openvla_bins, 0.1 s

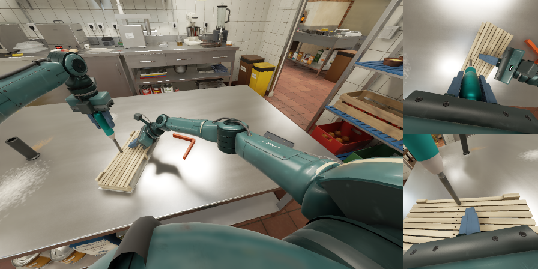R -325 49 627, -83 46 31, -9 -67 74, 0. L -363 -37 507, 0 74 68, 100 -6 7, 35. Base. Head -21 42. Camera 512, 0 -74 -67

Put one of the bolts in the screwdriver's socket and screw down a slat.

128 128 128 128 128 128 0 128 128 128 128 128 128 0 128 128 128 128 128
